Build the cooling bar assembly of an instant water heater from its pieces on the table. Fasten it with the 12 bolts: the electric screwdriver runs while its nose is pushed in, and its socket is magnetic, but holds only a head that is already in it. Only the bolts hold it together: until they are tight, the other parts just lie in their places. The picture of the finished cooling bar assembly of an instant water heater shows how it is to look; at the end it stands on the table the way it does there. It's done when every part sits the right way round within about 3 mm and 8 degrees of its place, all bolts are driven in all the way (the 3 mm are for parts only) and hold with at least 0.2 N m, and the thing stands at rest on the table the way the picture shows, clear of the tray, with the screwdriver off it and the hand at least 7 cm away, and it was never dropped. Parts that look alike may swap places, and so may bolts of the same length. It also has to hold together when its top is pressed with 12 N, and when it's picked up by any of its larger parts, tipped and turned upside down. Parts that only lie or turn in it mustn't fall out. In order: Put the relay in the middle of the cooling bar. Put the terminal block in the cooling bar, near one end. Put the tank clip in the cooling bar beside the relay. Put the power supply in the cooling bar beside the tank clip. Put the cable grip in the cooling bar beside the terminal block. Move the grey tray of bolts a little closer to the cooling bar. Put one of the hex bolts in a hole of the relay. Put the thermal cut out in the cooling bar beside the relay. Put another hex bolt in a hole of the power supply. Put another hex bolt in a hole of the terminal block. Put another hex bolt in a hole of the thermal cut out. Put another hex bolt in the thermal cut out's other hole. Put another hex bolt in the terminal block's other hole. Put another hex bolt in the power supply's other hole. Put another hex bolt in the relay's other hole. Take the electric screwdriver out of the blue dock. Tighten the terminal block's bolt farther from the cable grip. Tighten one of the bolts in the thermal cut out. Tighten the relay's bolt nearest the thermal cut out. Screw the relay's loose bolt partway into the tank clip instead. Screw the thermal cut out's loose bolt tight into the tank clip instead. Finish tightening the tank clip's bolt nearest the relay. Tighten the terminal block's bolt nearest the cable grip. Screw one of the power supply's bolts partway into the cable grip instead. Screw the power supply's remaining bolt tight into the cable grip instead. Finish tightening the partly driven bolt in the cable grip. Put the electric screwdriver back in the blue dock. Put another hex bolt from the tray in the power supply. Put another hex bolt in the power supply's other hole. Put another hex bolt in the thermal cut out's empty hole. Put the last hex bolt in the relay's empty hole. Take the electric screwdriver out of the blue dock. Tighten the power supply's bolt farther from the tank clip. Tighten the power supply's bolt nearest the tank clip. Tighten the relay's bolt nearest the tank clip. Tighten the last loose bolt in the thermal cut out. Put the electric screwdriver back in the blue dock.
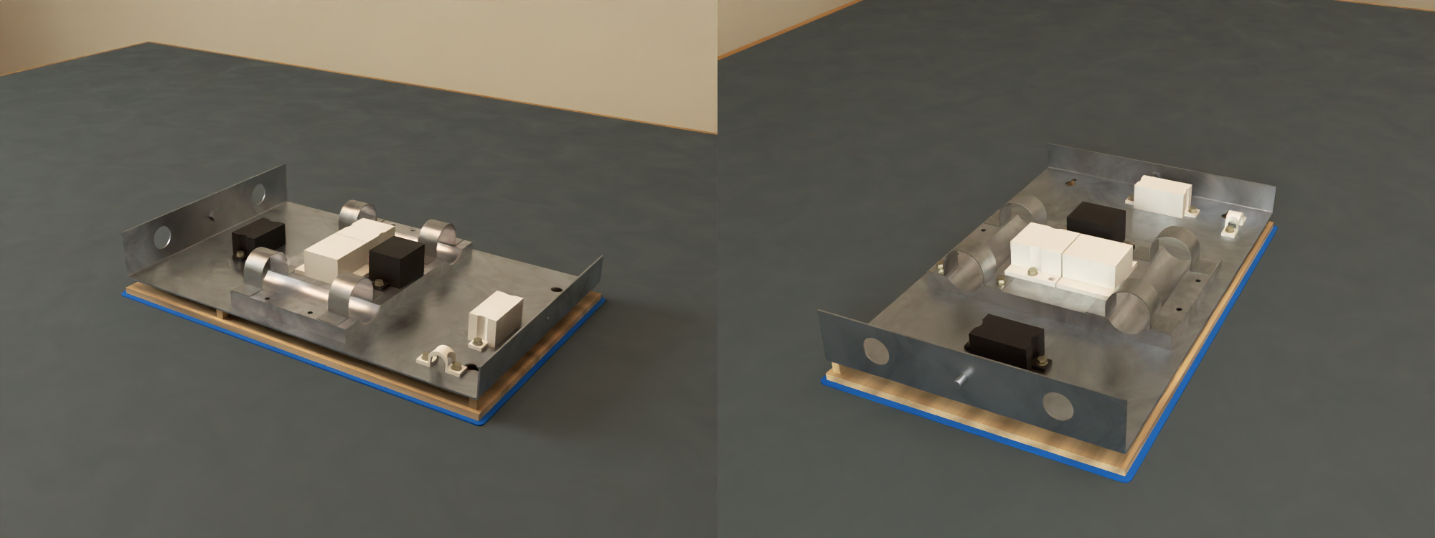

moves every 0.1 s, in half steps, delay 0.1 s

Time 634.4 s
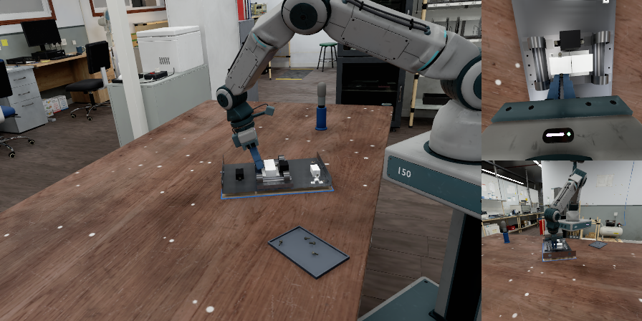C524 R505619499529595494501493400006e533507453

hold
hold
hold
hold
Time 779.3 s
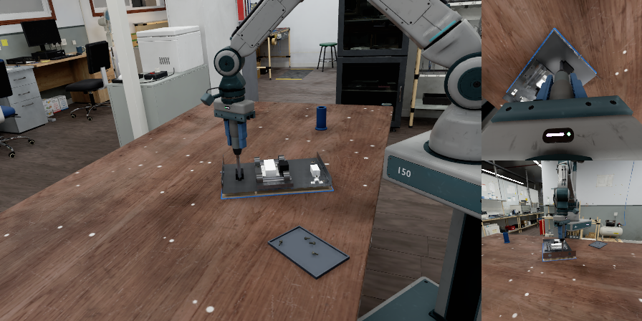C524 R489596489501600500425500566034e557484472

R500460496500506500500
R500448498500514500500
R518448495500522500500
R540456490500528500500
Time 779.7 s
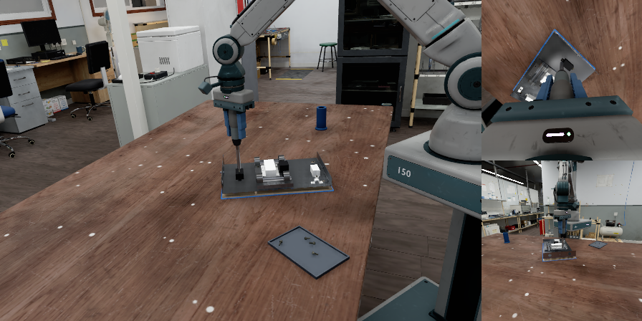C524 R490587488500600500430500571034e560480470

R565474483500532500500
R583490478500532500500
R595496475500532500500
R601496477500534498500
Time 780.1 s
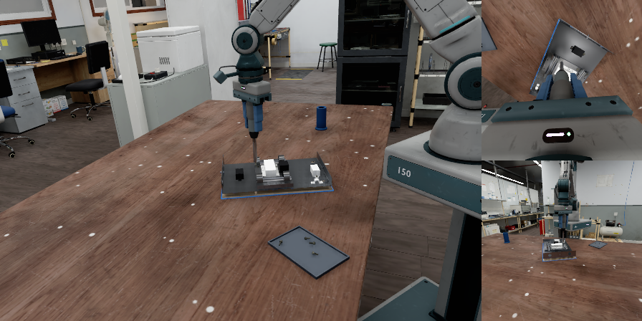C524 R504583484500600500448500585034e569471465

R601496477500534498500
R597498475500532498500
R593498476500530500500
R587498476500528500500
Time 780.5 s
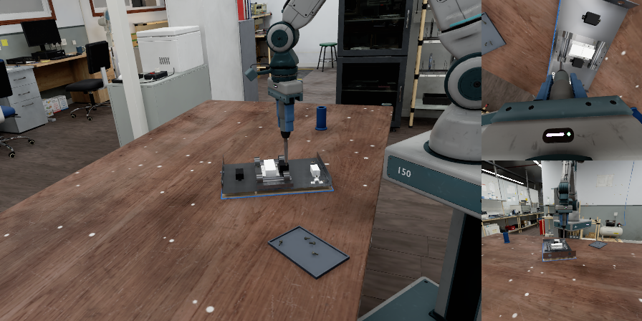C524 R525583479501600501470500595034e581462458

R571504483500526498500
R551512488498520498500
R530520493498516500500
R516526497500514500500
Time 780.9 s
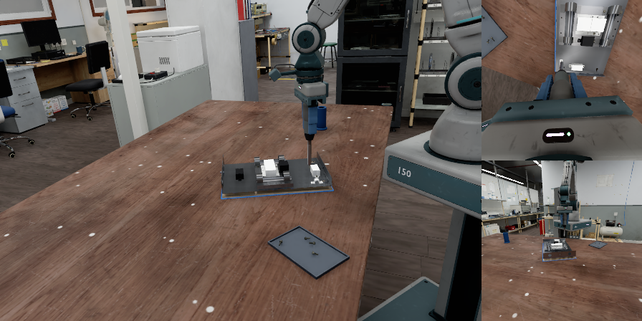C524 R539585476501600500487500599034e590458453

R508532498500512500500
R502534498500510500500
R502530500500510500500
R500522500500508500500
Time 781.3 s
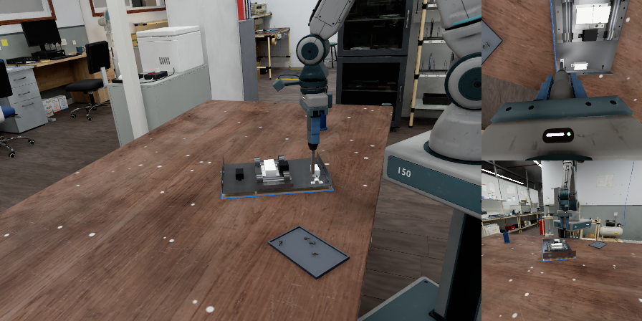C524 R540592475500600500495500600034e586460455

R500512500
R500504500
hold
hold
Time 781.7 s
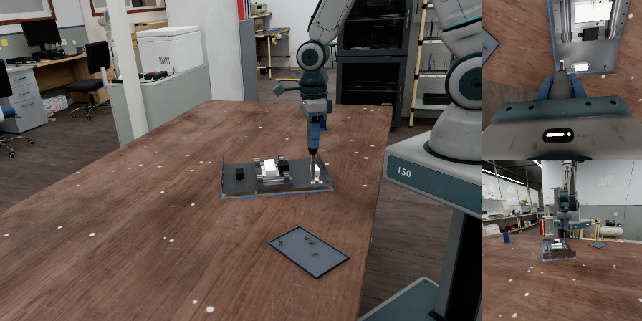C524 R540594475500600500498500600034e583461456

hold
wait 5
R500500500
R500502500500502498500
R502504500
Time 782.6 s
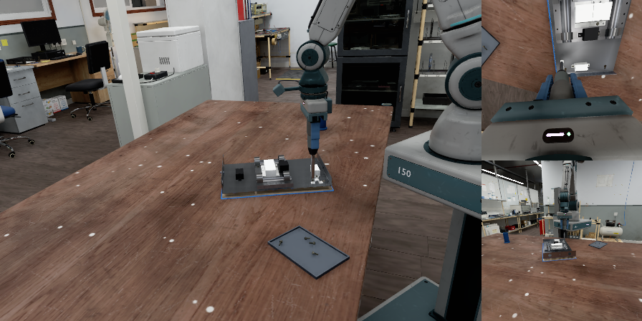C524 R540594475500600500498500600034e583461457

R500504500
R500502500
R500502502
hold
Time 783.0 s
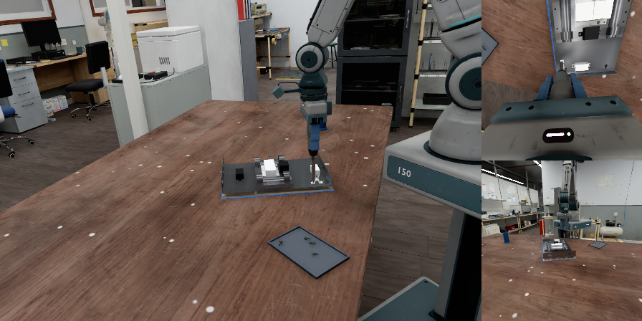C524 R540595475502600500499500600034e582462457

hold
hold
hold
hold
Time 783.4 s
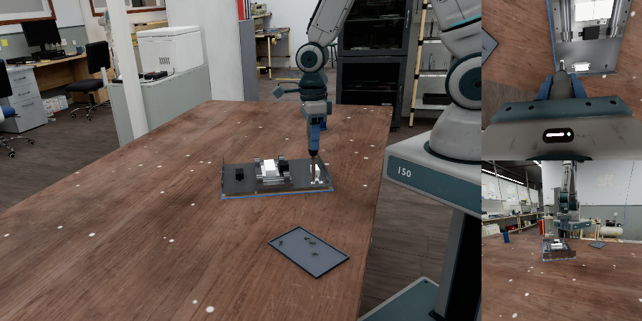C524 R541595475501600499499501600034e582462457

hold
R500498500
R500494502
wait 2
R500500500
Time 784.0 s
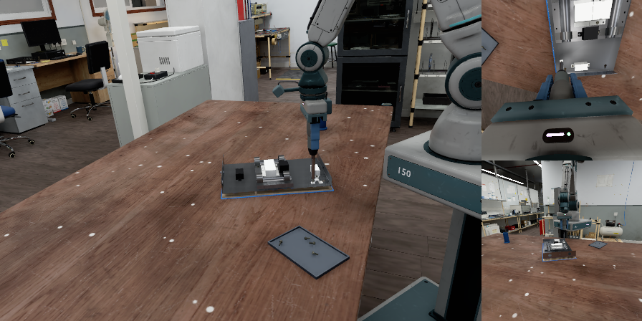C524 R541595476501600500499500600034e583462457

R500502500
R500502500
hold
R498500500
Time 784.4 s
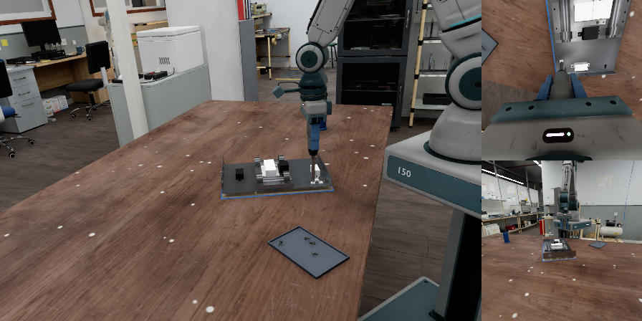C524 R541595476501600500499500600034e582462457

hold
hold
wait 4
R502500500
R502502500
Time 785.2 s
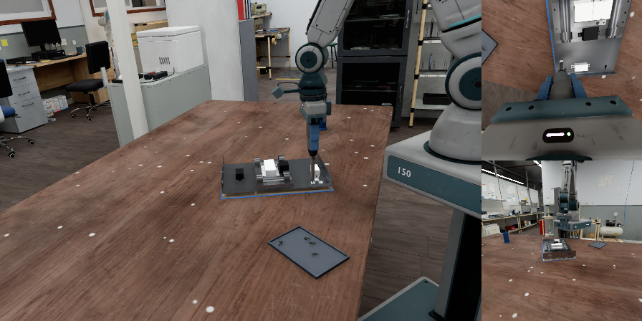C524 R540596476501600500499500600034e582462457

R500502500
R500502500
hold
hold
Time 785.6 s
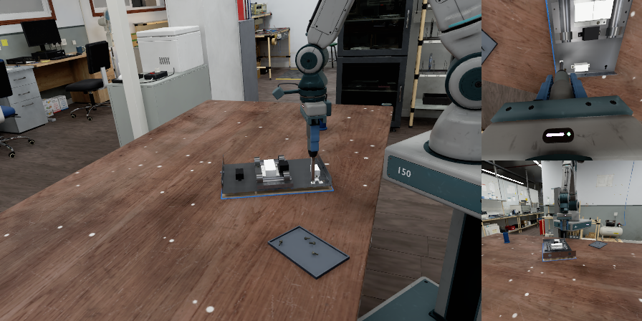C524 R540596476501600500499500600034e581462457

hold
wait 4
R500500498
R500504498
R500506500
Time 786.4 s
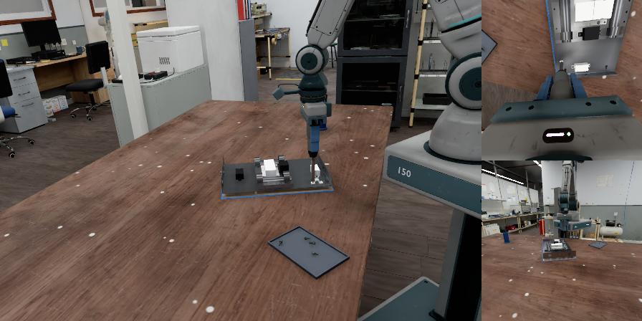C524 R540597475501600500499500600034e581462457

R502508500
hold
hold
hold
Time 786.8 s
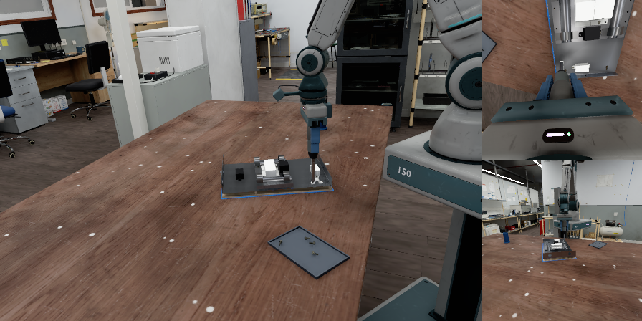C524 R540597475501600500499500600034e580463458

R500506500500500500500
hold
hold
hold
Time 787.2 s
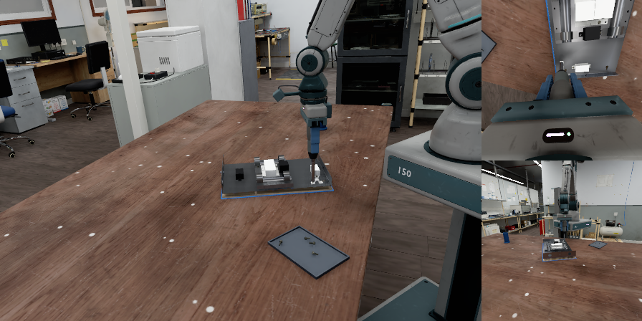C524 R540597475501600500499500600034e580463458

hold
hold
hold
hold
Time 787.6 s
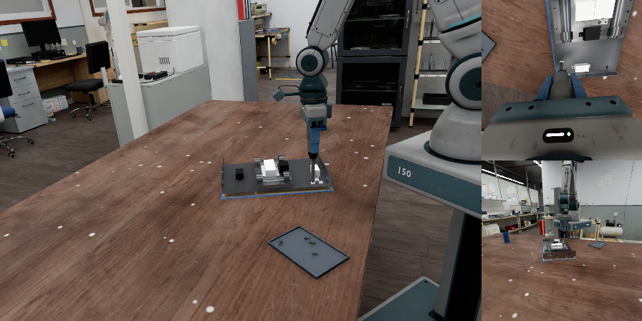C524 R540598475501600500499500600034e580463458

hold
hold
hold
hold
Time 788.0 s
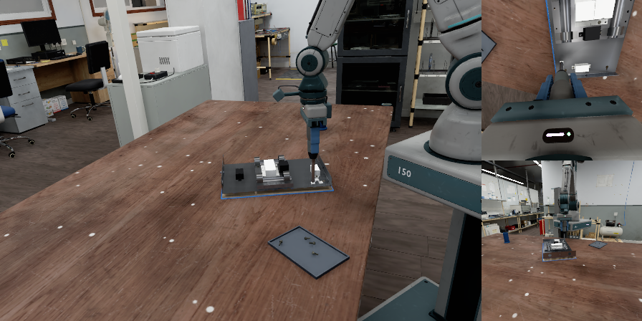C524 R540598475501600500499500600034e580463458

hold
hold
R502504500
hold
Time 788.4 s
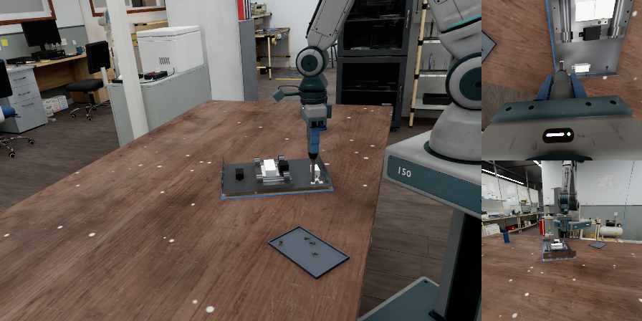C524 R540598475501600500499500600034e580463458

hold
hold
hold
hold
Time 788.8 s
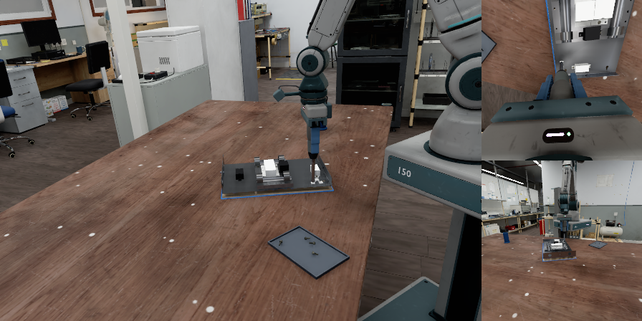C524 R540598475501600500499500600034e580463458

hold
hold
hold
hold
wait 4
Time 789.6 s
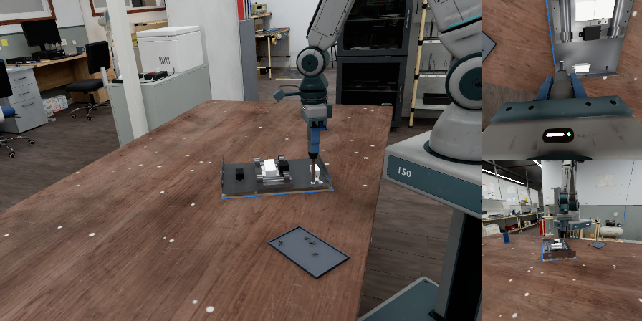C524 R540598475501600500499500600034e580463458

hold
hold
hold
hold
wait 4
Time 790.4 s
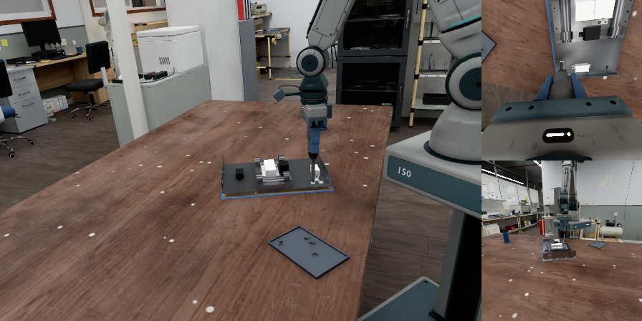C524 R540598475501600500499500600034e580463458

hold
hold
hold
hold
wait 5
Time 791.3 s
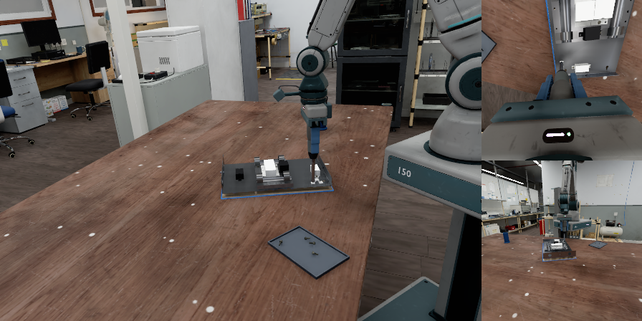C524 R540598475501600500499500600034e580463458

hold
hold
hold
hold
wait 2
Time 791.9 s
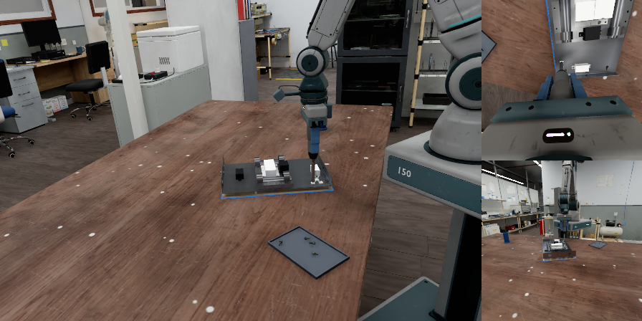C524 R540598475501600500499500600034e580463458

hold
hold
hold
hold
hold
